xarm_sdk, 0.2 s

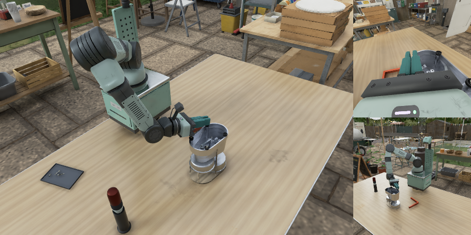R 403 -4 209, 40 90 -19, 92 -39 8, 6. Camera 862 -647 848, -54 57 -62, 75 66 -5
arm.set_servo_cartesian([402.6, -4.0, 209.1, 156.9, -78.0, 89.8])
arm.set_gripper_position(53)

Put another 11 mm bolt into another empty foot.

arm.set_servo_cartesian([402.6, -4.0, 207.1, 156.9, -78.1, 89.8])
arm.set_gripper_position(189)
